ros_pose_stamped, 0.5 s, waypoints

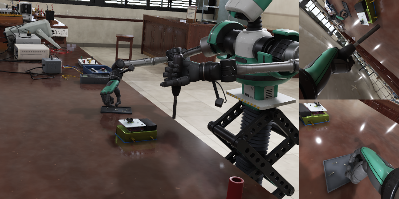R 590 -282 15, -22 26 -94, 85 52 -5, 2, tips 17 34 106, 18 60 108, 6 43 74, -10 40 66, -21 39 60. L 620 290 287, 99 -8 -10, 10 98 18, 0, tips 35 -64 103, 20 -40 66, 6 -39 66, -9 -34 62, -22 -33 59. Base. Camera 1105 1400 540, -37 -89 -26, -93 36 8
right_pose: {position: {x: 0.5895, y: -0.2824, z: 0.0150}, orientation: {x: -0.485, y: -0.857, z: -0.062, w: 0.161}}
right_gripper: {position: 0.0019}
right_thumb: {thumb_x: 0.0174, thumb_y: 0.0344, thumb_z: 0.1061}
right_index: {index_x: 0.0182, index_y: 0.0596, index_z: 0.1077}
right_middle: {middle_x: 0.0065, middle_y: 0.0432, middle_z: 0.0743}
right_ring: {ring_x: -0.0098, ring_y: 0.0401, ring_z: 0.0657}
right_little: {little_x: -0.0212, little_y: 0.0390, little_z: 0.0596}
left_pose: {position: {x: 0.6205, y: 0.2903, z: 0.2872}, orientation: {x: 0.099, y: 0.734, z: 0.033, w: 0.671}}
left_gripper: {position: 0.0000}
left_thumb: {thumb_x: 0.0349, thumb_y: -0.0643, thumb_z: 0.1027}
left_index: {index_x: 0.0203, index_y: -0.0396, index_z: 0.0656}
left_middle: {middle_x: 0.0060, middle_y: -0.0387, middle_z: 0.0665}
left_ring: {ring_x: -0.0092, ring_y: -0.0345, ring_z: 0.0616}
left_little: {little_x: -0.0220, little_y: -0.0327, little_z: 0.0589}
base: {forward: 0.0000, left: 0.0000, turn_left: 0.000}

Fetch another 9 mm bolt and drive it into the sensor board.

right_pose: {position: {x: 0.5857, y: -0.2776, z: 0.0052}, orientation: {x: -0.493, y: -0.853, z: -0.063, w: 0.160}}
right_thumb: {thumb_x: 0.0174, thumb_y: 0.0344, thumb_z: 0.1069}
right_index: {index_x: 0.0180, index_y: 0.0594, index_z: 0.1076}
right_middle: {middle_x: 0.0064, middle_y: 0.0435, middle_z: 0.0741}
right_ring: {ring_x: -0.0099, ring_y: 0.0400, ring_z: 0.0660}
right_little: {little_x: -0.0211, little_y: 0.0389, little_z: 0.0599}
left_pose: {position: {x: 0.6205, y: 0.2901, z: 0.2874}, orientation: {x: 0.099, y: 0.736, z: 0.033, w: 0.668}}
left_thumb: {thumb_x: 0.0344, thumb_y: -0.0654, thumb_z: 0.1021}
left_index: {index_x: 0.0207, index_y: -0.0461, index_z: 0.0591}
left_middle: {middle_x: 0.0060, middle_y: -0.0447, middle_z: 0.0555}
left_ring: {ring_x: -0.0100, ring_y: -0.0414, ring_z: 0.0546}
left_little: {little_x: -0.0229, little_y: -0.0395, little_z: 0.0507}
base: {forward: -0.0001, left: 0.0000, turn_left: 0.000}
